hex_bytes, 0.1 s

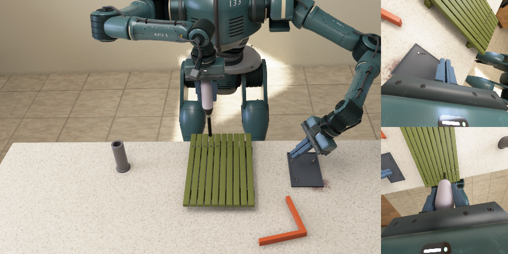R -14 741 1030, 1 100 0, -100 0 7, 34. L 245 926 954, -64 77 6, -28 -30 91, 2. Base. Camera 988, -5 64 77, 100 9 0

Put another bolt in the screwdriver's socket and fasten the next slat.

800800800800800800FF080482381A7B585C665FFC800800800
